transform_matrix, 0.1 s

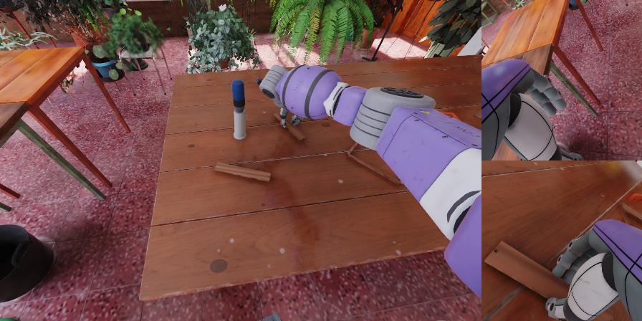R 622 -419 22, 1 -1 -100, 7 -100 1, 26, tips 15 29 124, 23 69 125, 6 69 125, -11 44 55. L 686 393 244, -1 -2 -100, -96 -28 1, 58, tips 15 -10 124, 21 -83 125, 4 -83 125, -13 -84 122. Base. Head -23 50. Camera 176 -30 480, 59 -25 -77, -39 -92 0
right matrix: 0.998 0.070 0.006 0.622 0.070 -0.998 -0.005 -0.419 0.005 0.006 -1.000 0.022; gripper: 0.026; thumb: 0.015 0.029 0.124; index: 0.023 0.069 0.125; middle: 0.006 0.069 0.125; ring: -0.011 0.044 0.055
left matrix: 0.277 -0.961 -0.008 0.686 -0.961 -0.277 -0.016 0.393 0.013 0.012 -1.000 0.244; gripper: 0.058; thumb: 0.015 -0.010 0.124; index: 0.021 -0.083 0.125; middle: 0.004 -0.083 0.125; ring: -0.013 -0.084 0.122
base: 0.000 0.000 0.000
head: -0.404 0.873

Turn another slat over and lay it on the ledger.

right matrix: 0.998 0.070 0.005 0.622 0.070 -0.998 -0.005 -0.419 0.005 0.005 -1.000 0.025; gripper: 0.009; thumb: 0.016 0.040 0.121; index: 0.023 0.064 0.124; middle: 0.006 0.064 0.124
left thumb: 0.015 -0.011 0.124; ring: -0.013 -0.083 0.122
